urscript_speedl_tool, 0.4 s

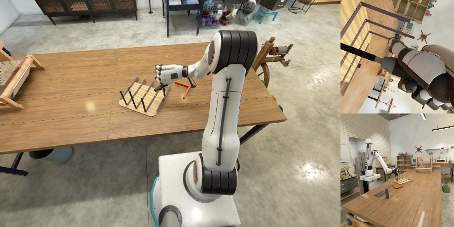R -88 599 687, -63 32 71, -76 -5 -65, 0, tips 92 136 112, 31 55 100, 8 54 79, -17 56 75, -41 64 74. Base. Camera 789, 0 85 53, 100 0 0

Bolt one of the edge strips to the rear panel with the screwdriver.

speedl(in_tool([0.038, -0.001, 0.016, 0.00, -0.01, 0.00]), a=5)
rq_move(255)
set_thumb([0.000, 0.000, 0.000])
set_index([0.000, 0.000, 0.000])
set_middle([0.000, 0.000, 0.000])
set_ring([0.000, -0.001, -0.003])
set_little([0.000, 0.000, 0.000])
set_base([0.000, 0.000, 0.000])
